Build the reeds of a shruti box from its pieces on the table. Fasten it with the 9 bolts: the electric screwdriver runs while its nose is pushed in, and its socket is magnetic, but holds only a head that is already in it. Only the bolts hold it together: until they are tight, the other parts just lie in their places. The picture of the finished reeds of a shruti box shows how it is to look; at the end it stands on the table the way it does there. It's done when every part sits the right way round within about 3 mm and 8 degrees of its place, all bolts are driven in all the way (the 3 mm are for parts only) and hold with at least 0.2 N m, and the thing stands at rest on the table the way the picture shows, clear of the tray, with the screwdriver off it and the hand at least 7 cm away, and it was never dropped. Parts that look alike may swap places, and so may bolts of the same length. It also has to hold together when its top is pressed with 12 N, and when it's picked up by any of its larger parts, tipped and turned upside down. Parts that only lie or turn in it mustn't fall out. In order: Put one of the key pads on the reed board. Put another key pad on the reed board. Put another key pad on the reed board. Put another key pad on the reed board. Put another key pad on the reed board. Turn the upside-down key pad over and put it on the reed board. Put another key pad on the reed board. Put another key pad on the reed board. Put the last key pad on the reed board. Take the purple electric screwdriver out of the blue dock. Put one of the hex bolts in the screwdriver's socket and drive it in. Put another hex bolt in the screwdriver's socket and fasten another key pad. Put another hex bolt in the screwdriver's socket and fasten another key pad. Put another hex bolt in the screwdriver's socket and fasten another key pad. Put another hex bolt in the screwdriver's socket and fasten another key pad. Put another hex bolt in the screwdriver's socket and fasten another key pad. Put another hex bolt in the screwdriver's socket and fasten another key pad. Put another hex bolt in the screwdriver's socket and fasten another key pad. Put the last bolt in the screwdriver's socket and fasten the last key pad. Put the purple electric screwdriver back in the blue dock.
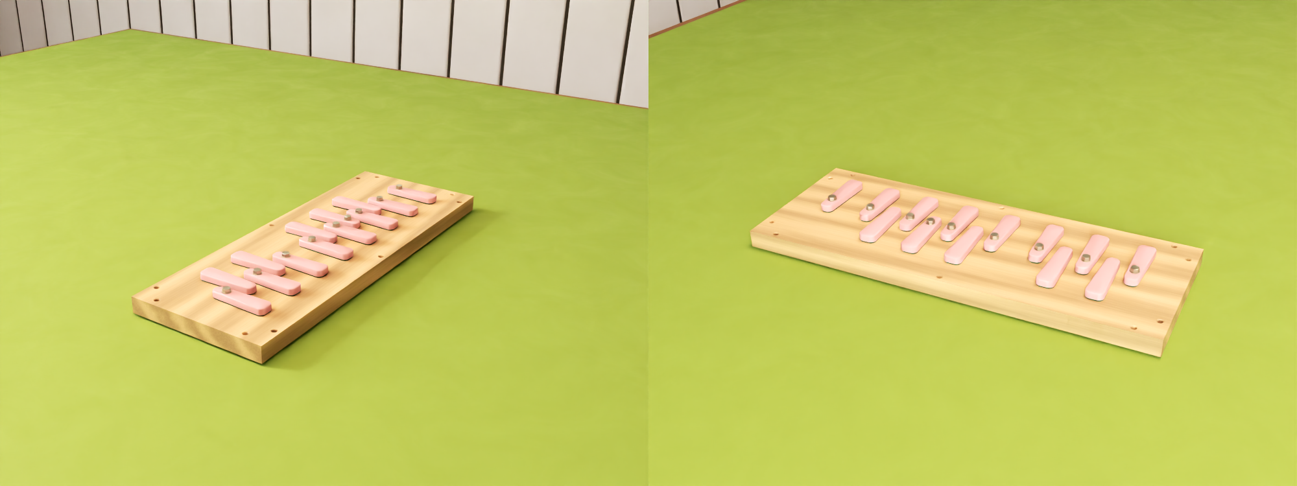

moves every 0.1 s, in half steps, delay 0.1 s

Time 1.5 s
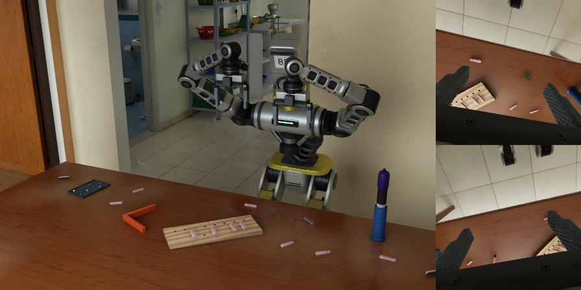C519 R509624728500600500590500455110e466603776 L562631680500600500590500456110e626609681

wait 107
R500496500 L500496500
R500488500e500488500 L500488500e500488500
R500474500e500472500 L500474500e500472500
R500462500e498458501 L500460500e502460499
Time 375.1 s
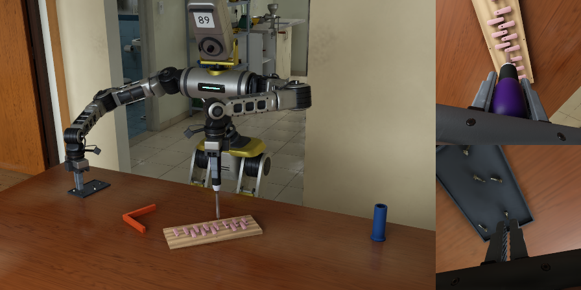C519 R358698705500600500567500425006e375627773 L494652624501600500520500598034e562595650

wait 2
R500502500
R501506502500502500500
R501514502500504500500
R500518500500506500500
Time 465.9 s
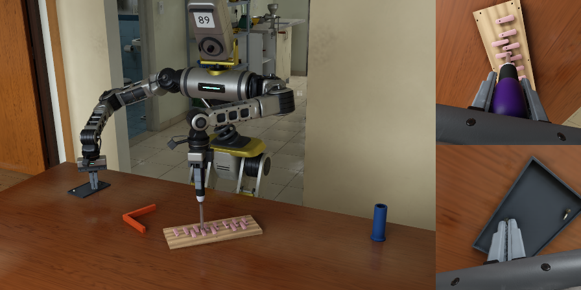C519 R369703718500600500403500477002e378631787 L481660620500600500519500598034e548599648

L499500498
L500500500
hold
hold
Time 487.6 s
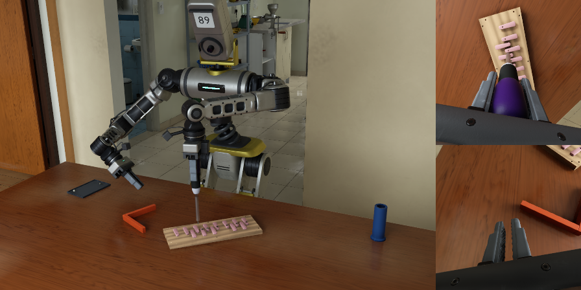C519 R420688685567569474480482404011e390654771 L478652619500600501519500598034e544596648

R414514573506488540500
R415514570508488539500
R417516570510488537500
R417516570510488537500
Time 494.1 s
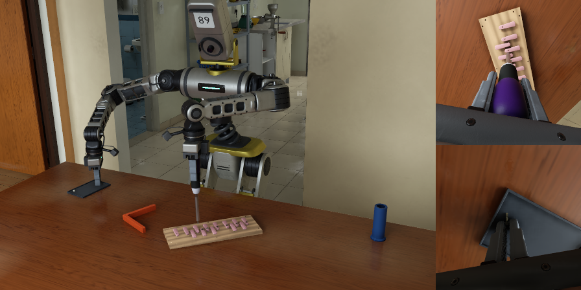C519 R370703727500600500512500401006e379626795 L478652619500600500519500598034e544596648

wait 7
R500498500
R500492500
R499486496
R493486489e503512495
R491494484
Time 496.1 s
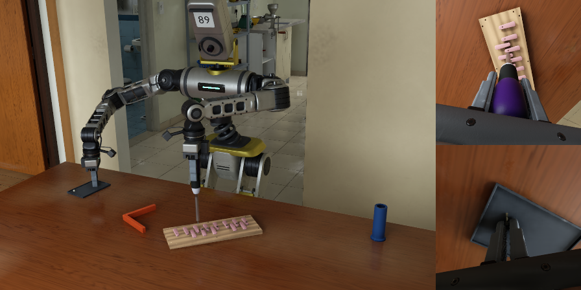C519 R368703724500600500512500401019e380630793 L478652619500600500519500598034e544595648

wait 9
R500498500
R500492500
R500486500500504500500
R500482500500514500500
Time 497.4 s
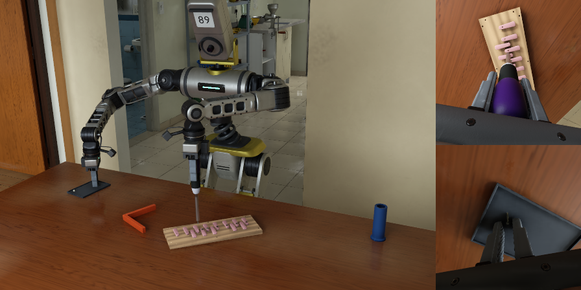C519 R368703724500600500512500401014e380630793 L478652619500600500519500598034e544595648

R502482499500526500500
R502488499500542500500
R504494499500554500500
R504498499500560500500
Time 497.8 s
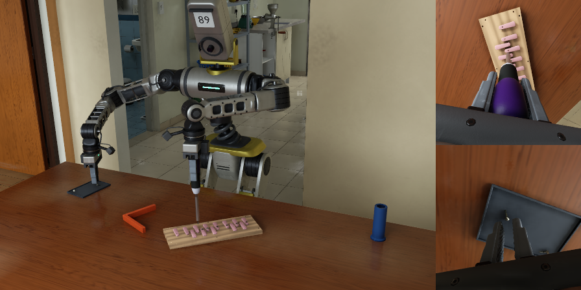C519 R369699724500600500493500400014e379628794 L478652619500600500519500598034e544595648

R504498499500562500497
R504498501500562500500
R504498501500562500497
R502498501500562500500
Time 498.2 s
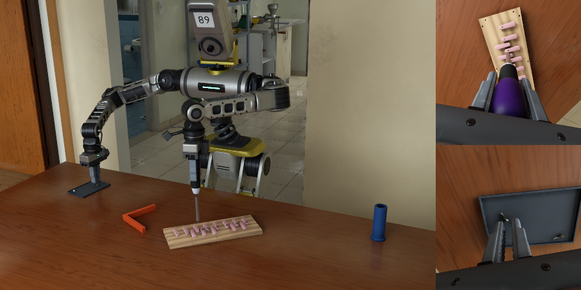C519 R369699724500600500450500413011e380629794 L478652619500600500519500598034e544595648

R502498499500562500500
R504498499500562500500
R504498499500560500500
R504498499500560500500
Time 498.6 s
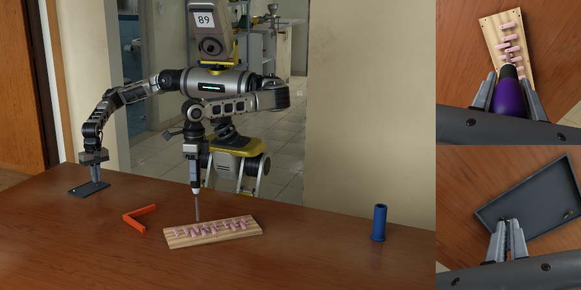C519 R370698724500600500417500445007e380630794 L478652619500600500519500598034e544595648

R502498499500562500500
R502500501500562500500
R504500501500562500500e505512503
R504500499500562500500
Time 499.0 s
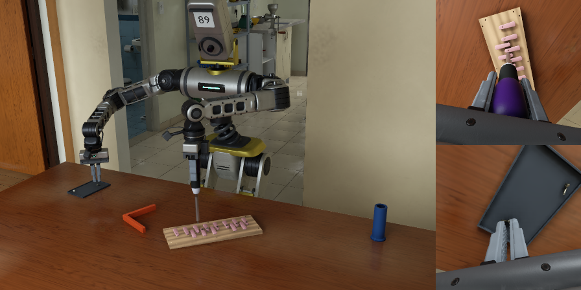C519 R371698724501600500401501487007e381631795 L478652619500600500519500598034e544595648

R504500501500562500500
R502498501501562502500
R502500501500560500500
R502500499500560500500
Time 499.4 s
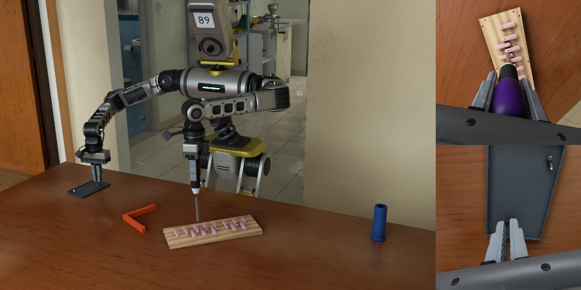C519 R372698724500600500405500532007e382633795 L478652619500600500519500598034e544595648

R502500501500562500500
R504500501500562500500e509516502
R502498499500562500500
R504500499500562500500
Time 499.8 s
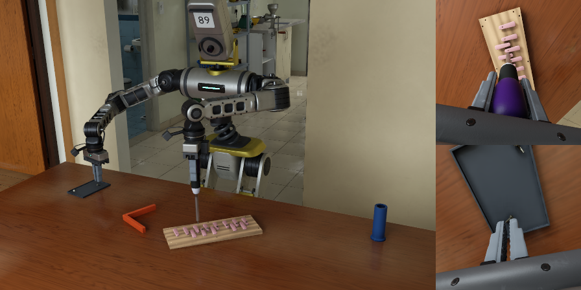C519 R372698724500600500433500574007e383637795 L478652619500600500519500598034e544595648

R502500499500562500500
R504500501500562500500
R504500501500560500500
R502500501500558500500
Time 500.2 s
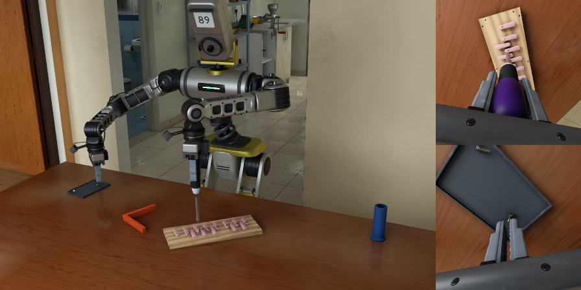C519 R373698724500600500468500595007e384639795 L478652619500600500519500598034e544595648

R502500499500552500500
R502502499500538500500
R500500500500524500500
R500500500
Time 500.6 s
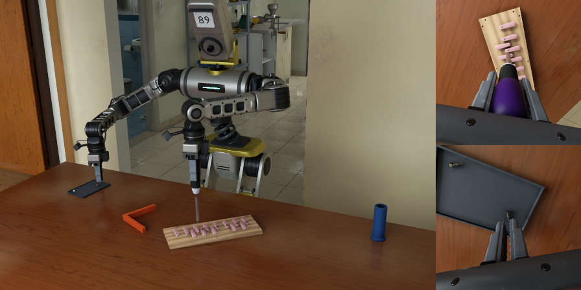C519 R374698724500600500504500600007e386641795 L478652619500600500519500598034e544595648

hold
hold
hold
hold
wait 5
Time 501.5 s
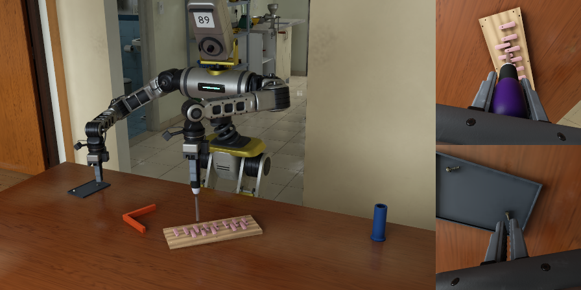C519 R374698724500600500508500600007e386642795 L478652619500600500519500598034e544595648

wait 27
R501504502
R501508502
R500514500
R500518500
R500518500
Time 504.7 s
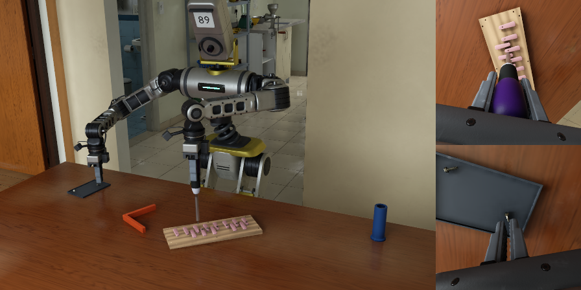C519 R374700724500600500508500600007e387643795 L478652619500600500519500598034e544595648

R500516500e507514496
R500512500
R500508500
R500504500
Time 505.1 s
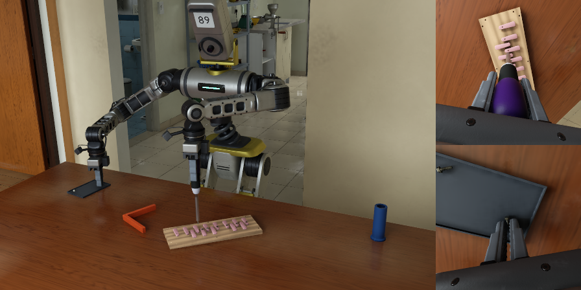C519 R374703724500600500509500600007e388644795 L478652619500600500519500598034e544595648

hold
R500502500500500500497
hold
hold
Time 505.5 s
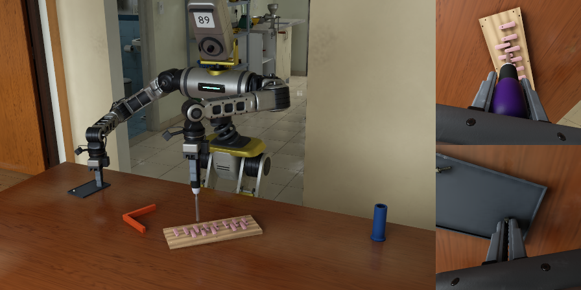C519 R374703724500600500509500600002e388645795 L478652619500600500519500598034e544595648

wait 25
L498506501
L496514501
L496522501
L498522501
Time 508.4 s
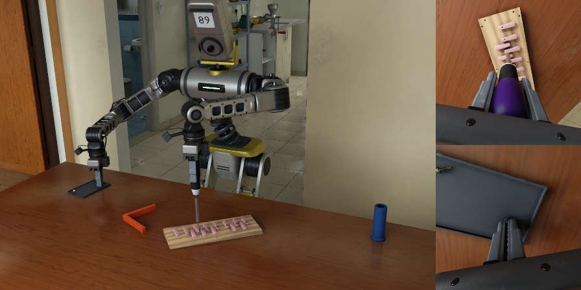C519 R374703724500600500509500600002e388645795 L478654619500600501519499598034e544596648

L498518501
L498510499
L499502498
hold
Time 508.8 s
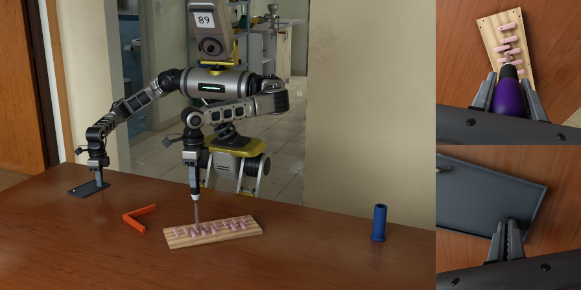C519 R374703724500600500509500600002e388645795 L477658619500600500519500598034e543598648

L502498501
L501500502
L499500502
hold
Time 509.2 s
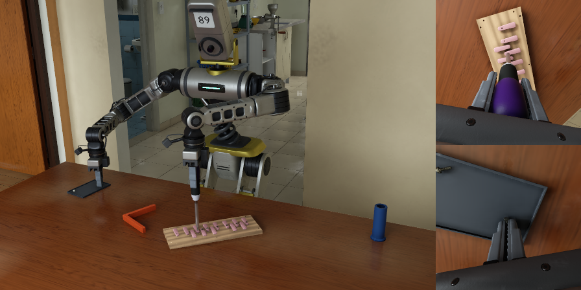C519 R374703724500600500509500600002e388645795 L478658619500600500519500598034e544598648

L496498501
hold
L498498499
hold
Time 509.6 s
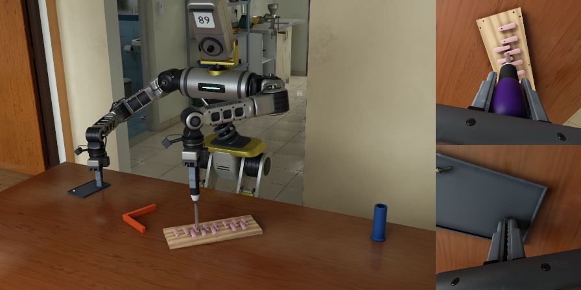C519 R374703724500600500509500600002e388645795 L477658619500600500519500598034e543598648

L499500498
L500500500
L500500500
L502500501
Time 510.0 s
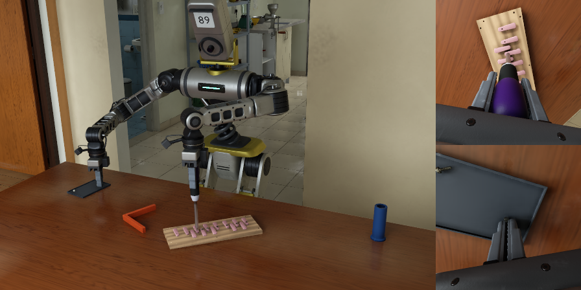C519 R374703724500600500509500600002e388645795 L477659619500600500519500598034e543599648

hold
hold
hold
hold
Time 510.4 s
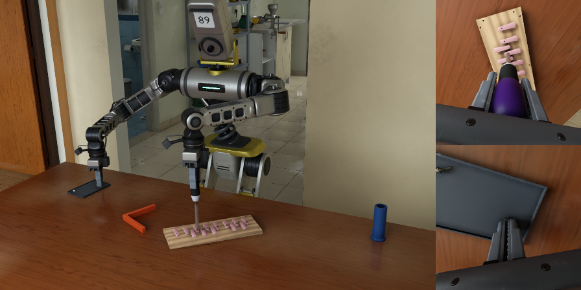C519 R374703724500600500509500600002e388645795 L477659619500600500519500598034e543599648

hold
hold
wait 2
L498500499
L498502499
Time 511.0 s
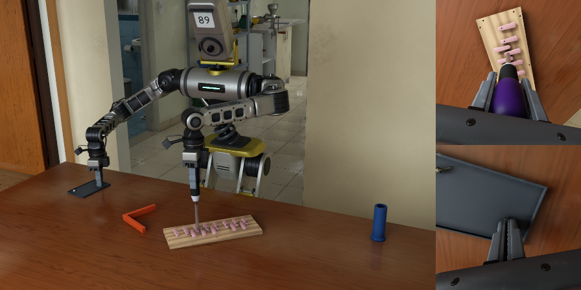C519 R374703724500600500509500600002e388645795 L477659619500600500519500598034e543599648

hold
L500502500
L500502500
L502502501
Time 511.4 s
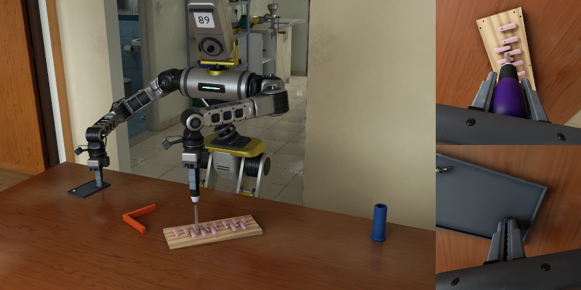C519 R374703724500600500509500600002e388645795 L477660619500600500519500598034e543599648

hold
L501500502
L499500502
L496500501
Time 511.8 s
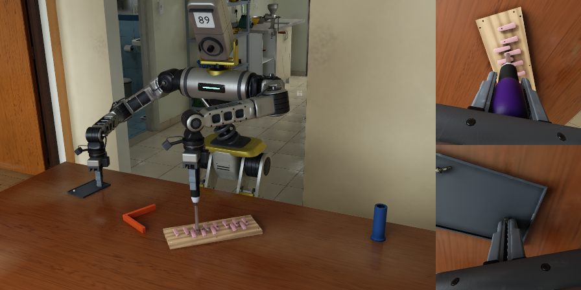C519 R374703724500600500509500600002e388645795 L477660619500600500519500598034e543599648

hold
L498500499
hold
L499502498
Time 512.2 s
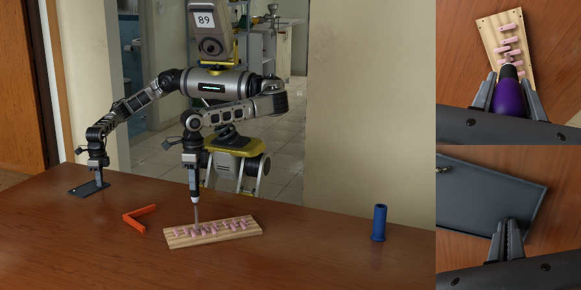C519 R374703724500600500509500600002e388645795 L477660619500600500519500598034e543599648

L500502500
hold
hold
hold
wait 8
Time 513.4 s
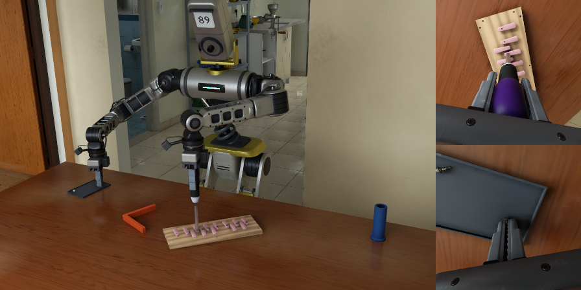C519 R374703724500600500509500600002e388645795 L477660619500600500519500598034e543599648

hold
hold
hold
hold
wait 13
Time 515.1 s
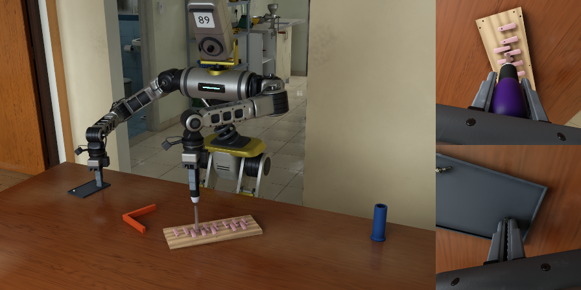C519 R374703724500600500509500600002e388645795 L477660619500600500519500598034e543599648

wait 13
R500498500
R500490500 L500504500
R501476498500498500500 L500508500
R506464490500494500500 L500512500
R517462473495484497500 L500516500
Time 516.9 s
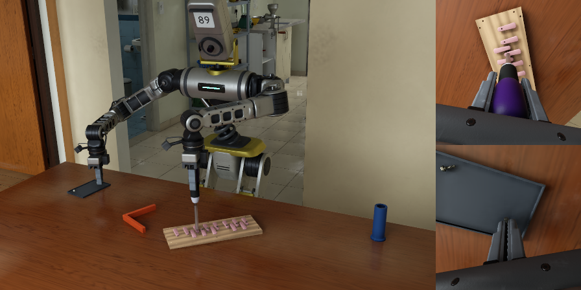C519 R374700724500600500507500600002e387644795 L477660619500600500519500598034e543599648

R534470448490470494500 L500518500
R545478428486458495500 L500518500
R553484413484450496500 L499520498
R559488410482446496500
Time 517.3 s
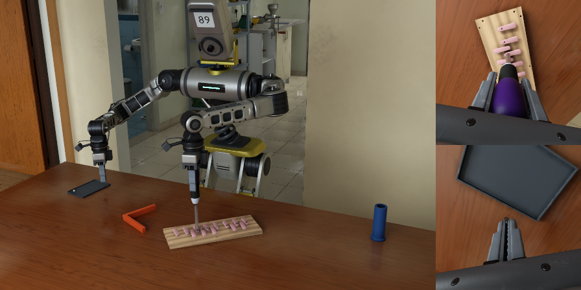C519 R381694712504600492483508598002e386645789 L477661619500600500519500598034e543600648

R561488409481446497500
R563490411481446497500
R563492411479448499500
R565494410478448502500
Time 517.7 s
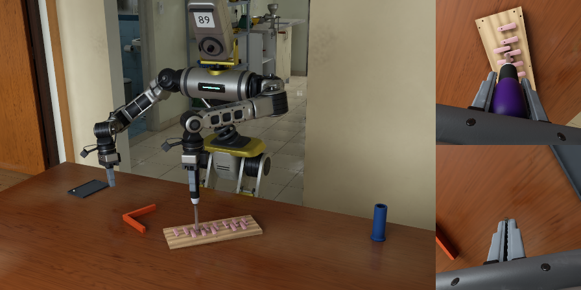C519 R395692693511598482446521582002e388651775 L477661619501600500519500598034e542600648

R567494412476448502500
R569494411476450504500
R570494413474450505500e527518439
R570494415475450507500
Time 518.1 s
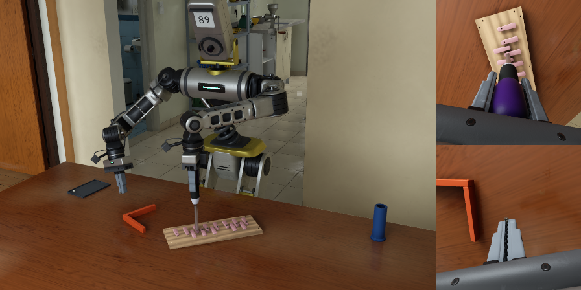C519 R409690674518594471420531551002e391654762 L477661619501600500519500598034e542600648

R571496417473450509500
R573498418472452510500
R576500420472454510500 L500518500
R576500422470454512500
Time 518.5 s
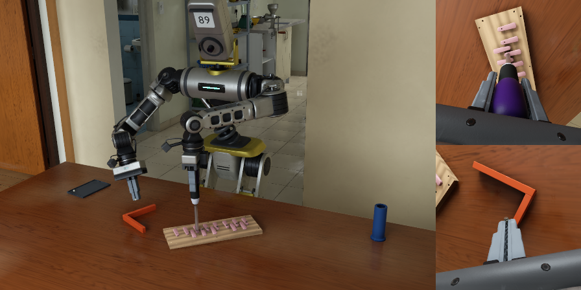C519 R425689657524589460406532512002e397657749 L477661619501600500519500598034e542600648

R577502424469454515500
R579504425469454517500
R582504426469456517500
R579506431469460517500
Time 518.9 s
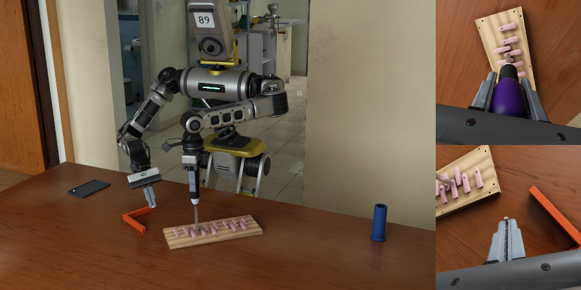C519 R442690641530582451406519473002e404657737 L477661619501600500519500598034e543600648

R574512437469464517500
R560522447476472513500
R541534458486482508500
R523540471492492502500
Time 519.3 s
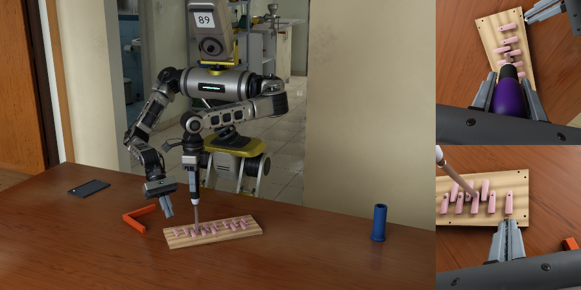C519 R456693628535575444414502449002e413656728 L477662619500600500519500598034e543600648

R510538485
R504530493500500500500
R501520498
R501512498
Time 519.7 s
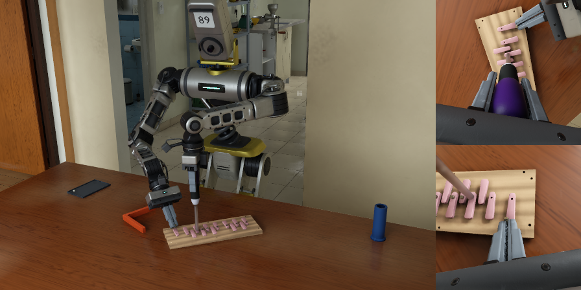C519 R459699625535574443415500447002e418656725 L477662619500600500519500598034e543600648

R498512501
hold
hold
hold
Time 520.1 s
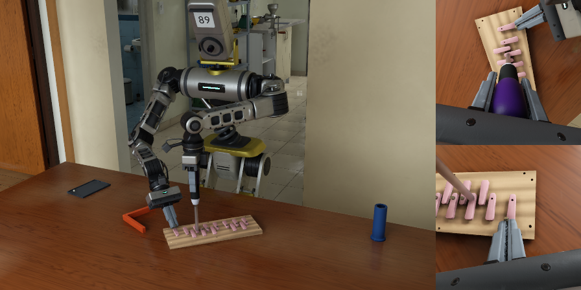C519 R459699625536574442415500447002e418656725 L477662619500600500519500598034e543600648

hold
hold
hold
hold
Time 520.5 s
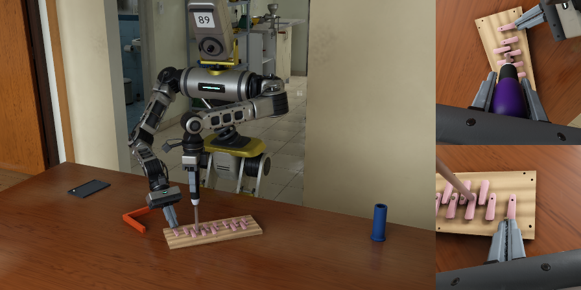C519 R459699625536574442415500447002e418656725 L477662619500600500519500598034e543600648

hold
hold
hold
hold
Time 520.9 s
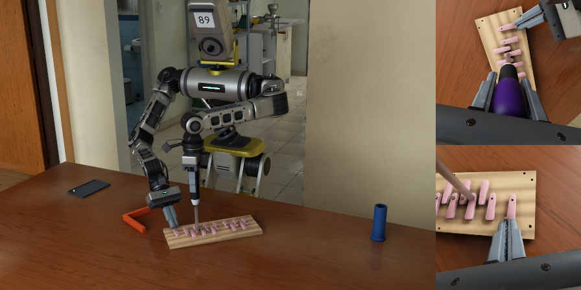C519 R459699625536574442415500447002e418656725 L477662619500600500519500598034e543600648

hold
hold
hold
hold
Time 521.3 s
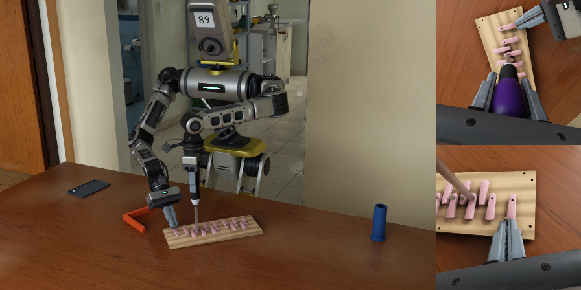C519 R459699625536574442415500447002e418656725 L477662619500600500518500598034e543600648

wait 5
L499508498
L499504498e500494500
Re507506502 L499500498
L500498500
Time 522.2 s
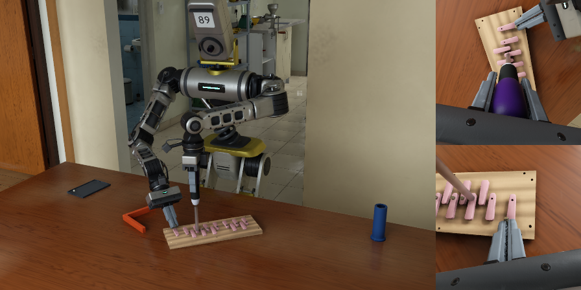C519 R459699625536574442415500447002e418656725 L477662619500600500519500598034e543600648

L500500500500502500500
hold
hold
hold
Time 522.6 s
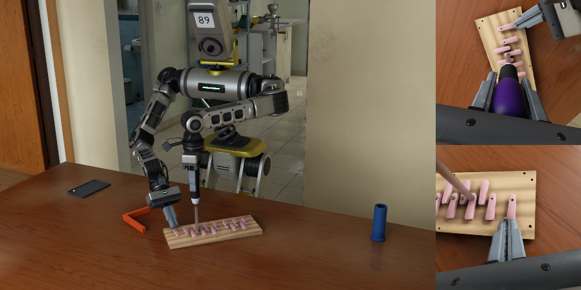C519 R459699625536574443415500447002e419657725 L477661619500600500519500598034e543599648

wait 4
L499502498
hold
L499498498
L499492498
L499482498
L499468498
L500446500
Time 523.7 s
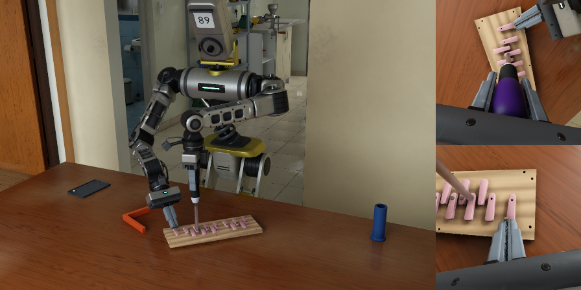C519 R459699624536574443415500447002e419657725 L477659619500600501519499598034e543599648

R499510502 L499436502
R497502505 L498424501
R496490507 L497418505
R499472513499496496500 L492428523
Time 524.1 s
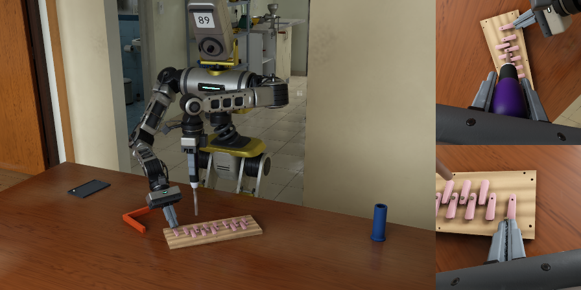C519 R459699625535574443415500447002e419657725 L477645619500600500519500598034e543593649

R505456519495488489500 L483446546
R517462531490476480500 L475468569
R527468538486464471500 L471480586
R530474544481460466500 L471486595e493478506
